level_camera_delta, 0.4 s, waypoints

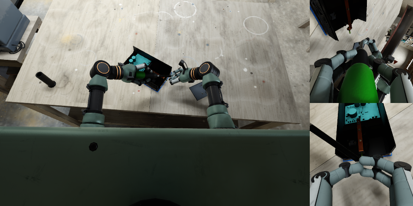R 93 733 437, -61 73 32, 58 13 81, 0, tips 0 -5 128, 12 5 130, -12 4 130. L -32 644 398, 79 55 28, 39 -79 47, 20, tips 0 19 145, 12 -16 146, -12 -19 146. Base. Camera 830, 0 93 36, 100 0 0

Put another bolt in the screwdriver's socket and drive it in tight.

R498500500500500500500t500501500i500499500m500499500 L499500499496497499485t500470485i500526487m500527488 B500500500
